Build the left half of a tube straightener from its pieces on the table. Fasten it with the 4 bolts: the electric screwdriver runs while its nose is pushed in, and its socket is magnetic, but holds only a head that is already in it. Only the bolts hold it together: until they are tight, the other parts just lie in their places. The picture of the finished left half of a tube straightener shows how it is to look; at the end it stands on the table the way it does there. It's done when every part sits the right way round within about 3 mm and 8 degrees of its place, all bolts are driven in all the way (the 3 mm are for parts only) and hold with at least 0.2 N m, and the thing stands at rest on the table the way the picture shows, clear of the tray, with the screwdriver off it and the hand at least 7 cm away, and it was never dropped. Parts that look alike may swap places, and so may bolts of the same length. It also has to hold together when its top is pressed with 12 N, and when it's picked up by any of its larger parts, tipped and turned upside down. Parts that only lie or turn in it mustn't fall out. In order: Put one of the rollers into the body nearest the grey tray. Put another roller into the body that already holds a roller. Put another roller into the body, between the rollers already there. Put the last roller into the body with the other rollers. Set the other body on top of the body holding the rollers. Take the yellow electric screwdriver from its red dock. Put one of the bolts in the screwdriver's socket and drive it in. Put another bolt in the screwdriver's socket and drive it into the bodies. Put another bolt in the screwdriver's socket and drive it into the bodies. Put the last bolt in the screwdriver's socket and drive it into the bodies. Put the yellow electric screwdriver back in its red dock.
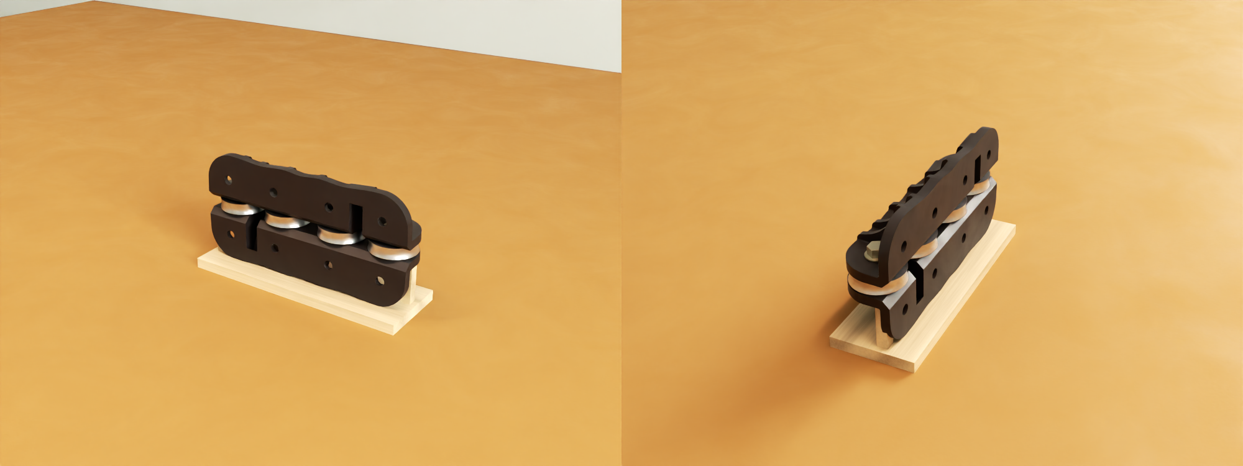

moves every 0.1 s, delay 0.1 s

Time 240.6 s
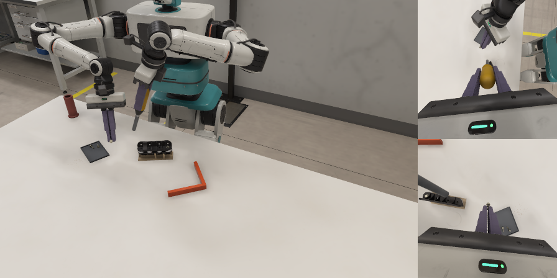C536 R409679496507594467402499478004e343599559 L441635486464591521525488596036e533599496

R517496498491471496500 L498503500
R517497499492470495500 L499502500
R517497500493471494500
R516497500494473494500e494506508
R514497501495477495500
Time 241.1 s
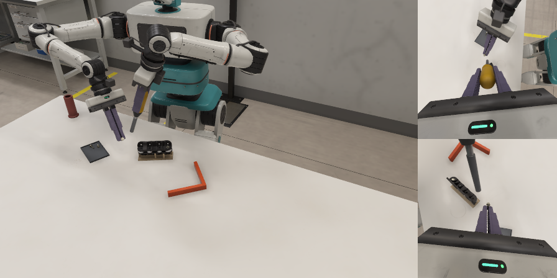C536 R418677495532588464425500434004e338603564 L440636486463591521524488596036e533599496

R512497501496481495500
R508497501497486496500 L501501500501501500500
R505496500498491498500 L500499500
R504497500499496499500
hold
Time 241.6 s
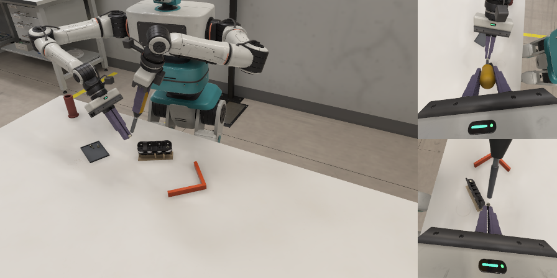C536 R424675495549583472450500413004e337606566 L440636486464591522525487596036e533599496

hold
hold
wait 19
R501496499500500501500
R503490498501500502500
R504489497501500502500
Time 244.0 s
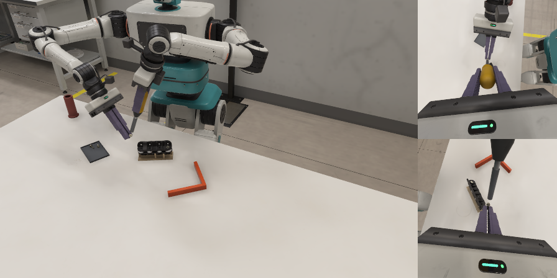C536 R424674495549583472451499413004e338604564 L440636486464591521525487596036e533599496

R504491498
R502494499
R501496500
R500497500
R500497501
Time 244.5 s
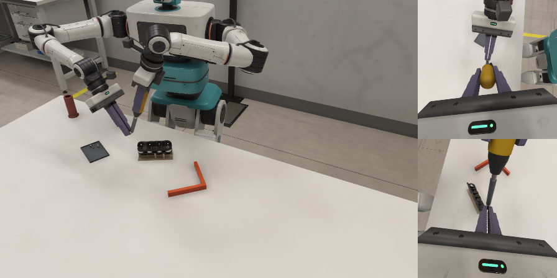C536 R426670494547584473451499413004e339603563 L440636486464591521525487596036e533599496

R499498501499500498500
R499498500497500495500
R501498499495500491500
R503499498493500488500 L501501500499499499500
R503498498494500490500 L501501500502494498500
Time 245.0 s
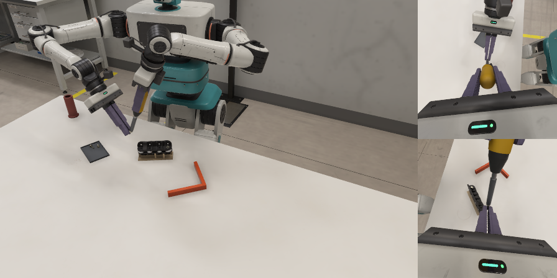C536 R426670494553579469451500413004e336606567 L440636486463590522525487596036e533599496

R503496498496500494500 L500501500505487496500
R503496498498500497500 L500501500506484495500
R501497499499500498500 L500501501506483496500
L500501501506483496500
R500498500 L500500501507483496500
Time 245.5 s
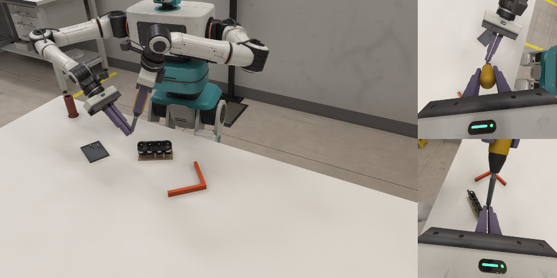C536 R427670493561571465451499413004e334610571 L441636486463590521502478598036e534598496

L499501501507483495500
L499501501507483495500
L500501501507483496500
L500501501507484496500
L500501501507484496500
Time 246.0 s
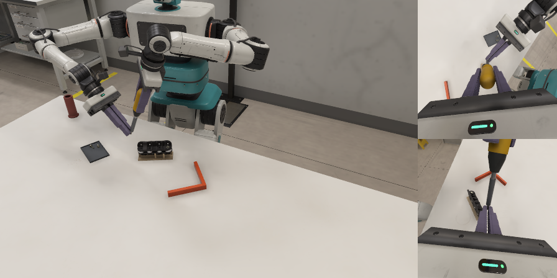C536 R427670494561571465451500413004e334610571 L441636486463590521469466589036e534596496

L500501501507483495500
L500501501507483495500
L500501501507484496500
L500501501507484496500
L500500501507484496500
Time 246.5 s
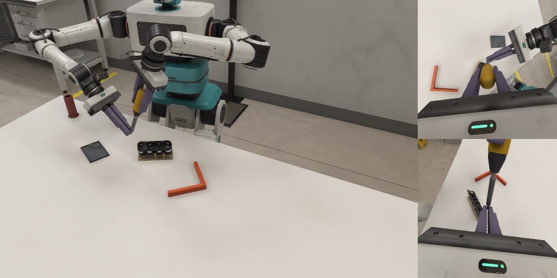C536 R427669494561571465451500413004e334610571 L441636486463590521440459569036e534595496

L500500501505489497500
hold
hold
hold
hold
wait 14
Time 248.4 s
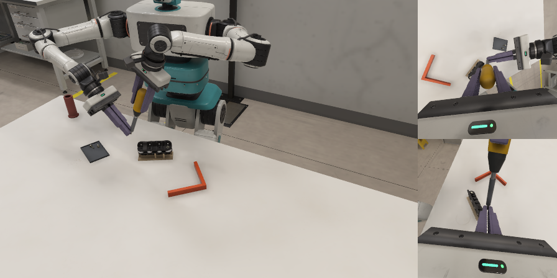C536 R427669493561571465451499413004e334610571 L441636486462590521428458555036e535594496

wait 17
R500499500499500500514
R500499500499500500511
hold
L499500500
R496499503501501500500 L503498498499500498500
R489493507502502501500 L509497497498501495500
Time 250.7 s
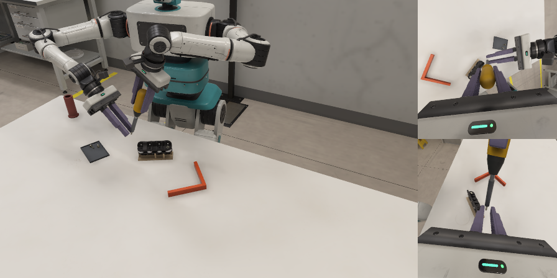C536 R427669493561571464451498413016e334610571 L441636486463590521428458555036e534594496

R479495511504505506495 L509502502497502489500
R467508515509512513500 L503514511496502480500
R458519518513517517500e498480504 L497522514496502477500
R456523519516519518500 L496523512496502482500
R457523521518519518500 L498520508497501491500
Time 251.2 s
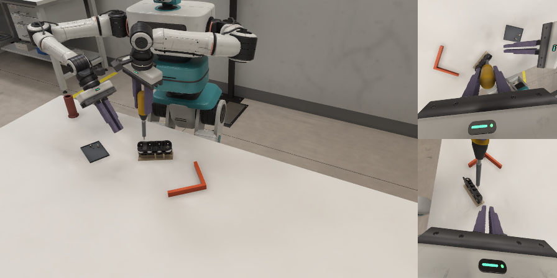C536 R413671500542584465437500423009e332603576 L443642489490598517422482560036e522588496

R459524523519519517500 L500516504499500497500
R460523523520519516500e508492487 L500508501
R461525523520518514500 Le499503501
R470526519516514510500
R482526512511509506500
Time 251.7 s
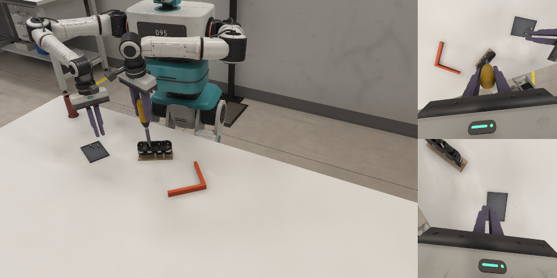C536 R388685513504600492412499452009e335599570 L443649491499599514421490560036e517589495

R492524507506505503500 L500500500
R497517503
R499509501
R500503500
hold
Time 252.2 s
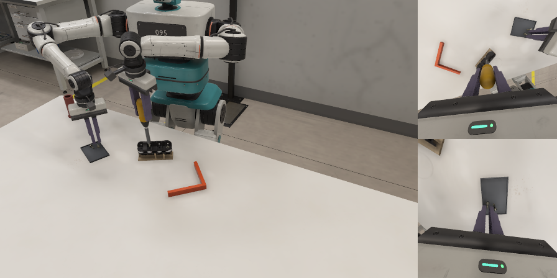C536 R384694516499600500409499458009e336602568 L443649491498599514421490560036e517590495

hold
hold
hold
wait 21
R500501500
R500504500500499500500 L500502501
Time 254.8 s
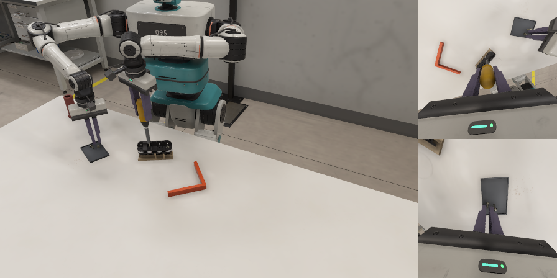C536 R384694516499600500409499458009e336602568 L443649491498599514421490561036e517590495

R500507501500498500500 L499504502
R500508500500497500500 L499504501
R500507500 L500502501
R500504500 L500502501
L500501500
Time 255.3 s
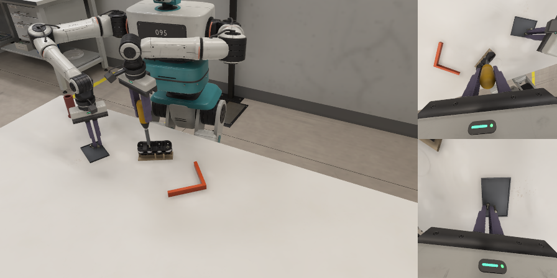C536 R384698516500600500411500455009e336604567 L442651492499599514421490561036e517590495

L500500498
hold
L500500499499500500500
L499500502497500499500
L500501506494500499500
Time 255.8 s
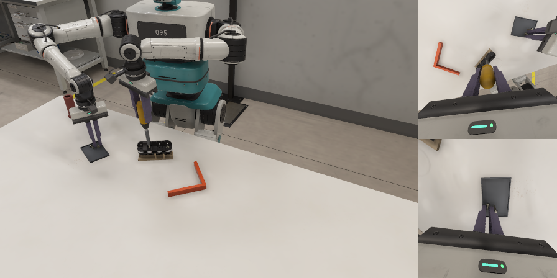C536 R384698516500600500411499455009e336604567 L442651491499599514421491561036e517590495

L500500510493500500500
L500499511493500500500
L499499509493500500500
L499499505
hold
